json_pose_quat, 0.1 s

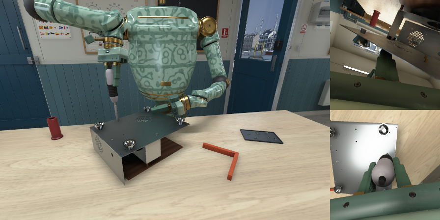R 388 -236 260, 22 -12 -97, -63 -78 -4, 31. L 350 -82 127, 2 -98 -20, 98 6 -19, 0. Base. Camera 980 -120 364, -93 13 -35, 14 99 -1
{"right": {"position": [0.388, -0.236, 0.260], "rotation": [0.021, 0.935, -0.333, 0.124], "gripper": 0.031}, "left": {"position": [0.350, -0.082, 0.127], "rotation": [0.409, 0.485, 0.603, -0.483], "gripper": 0.000}, "base": [0.000, 0.000, 0.000]}

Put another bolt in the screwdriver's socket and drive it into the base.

{"right": {"rotation": [0.024, 0.935, -0.332, 0.125], "gripper": 0.021}, "left": {"position": [0.350, -0.081, 0.127]}}
